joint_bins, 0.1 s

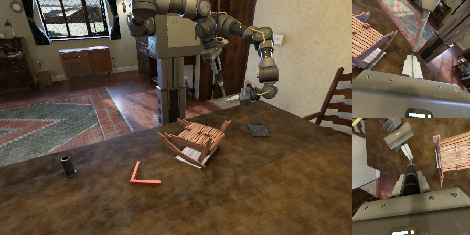R joints 107 13 -99 109 -59 9 -19, 467 22 402, 4 36 -93, 51 -81 -29, 31. L joints 82 13 -129 56 -39 81 -152, 485 97 230, -69 -60 -40, -71 66 24, 2. Torso joints 870. Base. Camera 1287 -552 657, -81 34 -47, 40 92 -2

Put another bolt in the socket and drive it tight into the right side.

128 128 128 128 128 128 128 0 128 129 129 130 127 126 128 0 128 128 128 128
